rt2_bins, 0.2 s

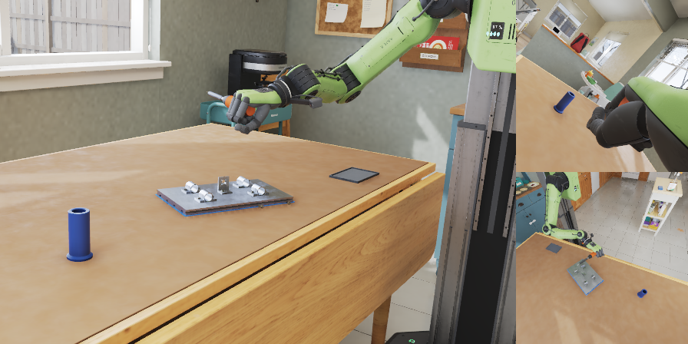R 565 -448 198, 46 -26 -85, 82 -25 52, 0, tips 35 65 102, 20 39 66, 5 38 66, -9 35 60. Base. Camera 1672 336 466, -81 -53 -25, -55 83 5

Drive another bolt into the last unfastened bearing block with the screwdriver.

0 127 127 128 128 128 128 255 128 128 128 128 128 128 128 128 128 128 128 128 128 128 128
